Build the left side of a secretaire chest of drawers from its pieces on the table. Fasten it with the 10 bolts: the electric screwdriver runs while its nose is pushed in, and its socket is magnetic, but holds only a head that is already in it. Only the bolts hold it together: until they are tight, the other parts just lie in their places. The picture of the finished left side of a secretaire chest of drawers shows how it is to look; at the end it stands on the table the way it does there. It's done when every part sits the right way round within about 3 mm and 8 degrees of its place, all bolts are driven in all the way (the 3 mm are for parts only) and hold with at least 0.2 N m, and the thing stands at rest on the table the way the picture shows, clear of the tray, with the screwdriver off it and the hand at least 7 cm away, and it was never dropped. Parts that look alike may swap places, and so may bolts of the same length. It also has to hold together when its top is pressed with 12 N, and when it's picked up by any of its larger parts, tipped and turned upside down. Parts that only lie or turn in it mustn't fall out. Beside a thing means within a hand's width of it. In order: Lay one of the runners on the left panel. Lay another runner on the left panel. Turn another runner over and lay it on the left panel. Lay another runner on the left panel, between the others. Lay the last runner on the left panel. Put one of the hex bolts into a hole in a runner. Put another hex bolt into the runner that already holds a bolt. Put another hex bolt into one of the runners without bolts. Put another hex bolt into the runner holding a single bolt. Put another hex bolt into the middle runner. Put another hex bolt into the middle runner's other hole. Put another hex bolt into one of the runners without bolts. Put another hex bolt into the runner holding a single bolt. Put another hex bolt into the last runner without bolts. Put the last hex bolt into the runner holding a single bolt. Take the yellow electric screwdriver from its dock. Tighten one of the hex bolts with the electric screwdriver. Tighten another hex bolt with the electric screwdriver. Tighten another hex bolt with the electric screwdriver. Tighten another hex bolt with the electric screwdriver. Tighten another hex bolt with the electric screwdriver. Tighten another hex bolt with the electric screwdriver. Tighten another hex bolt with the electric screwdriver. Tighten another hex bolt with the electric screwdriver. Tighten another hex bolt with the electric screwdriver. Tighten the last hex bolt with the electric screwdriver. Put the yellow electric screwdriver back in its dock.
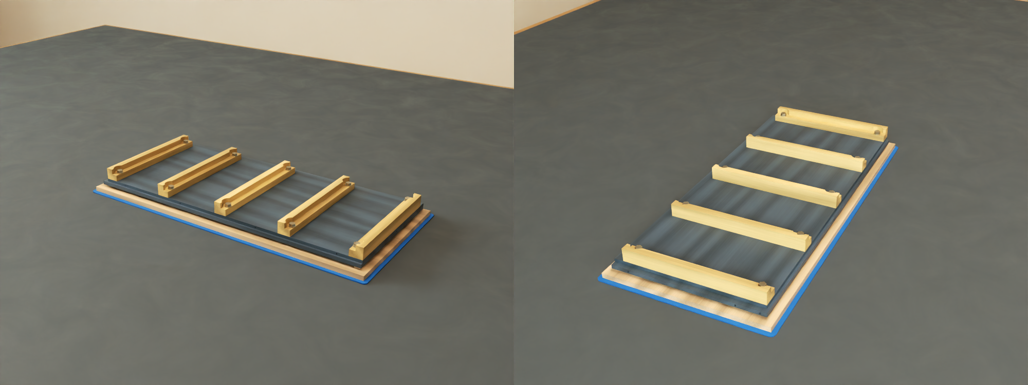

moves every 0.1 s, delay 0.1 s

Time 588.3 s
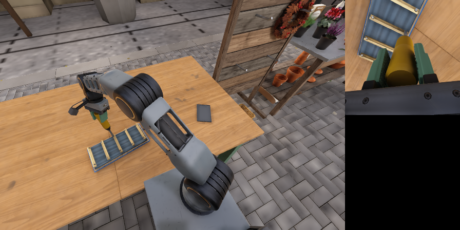C553 R411643351490596475407500536036e478566314

hold
hold
hold
hold
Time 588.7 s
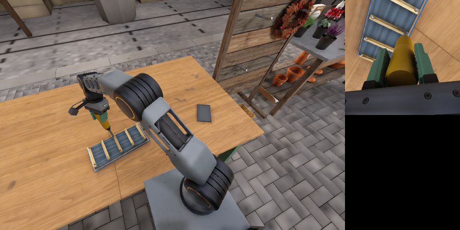C553 R411643351490596475407500536036e478566314

hold
hold
hold
hold
